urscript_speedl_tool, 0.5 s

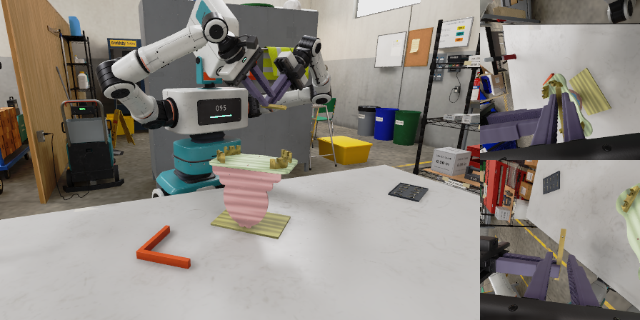R 82 68 934, 56 70 43, -57 71 -42, 26. L 90 89 980, -56 71 -43, 56 71 43, 9. Base. Camera 409, 0 27 96, 100 0 0

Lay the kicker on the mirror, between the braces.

speedl(in_tool([-0.002, 0.001, 0.021, 0.00, -0.01, -0.01]), a=5) # right
rq_move(203) # right
speedl(in_tool([0.000, 0.000, 0.000, 0.00, 0.00, 0.00]), a=5) # left
rq_move(255) # left
set_base([0.000, 0.000, 0.000])
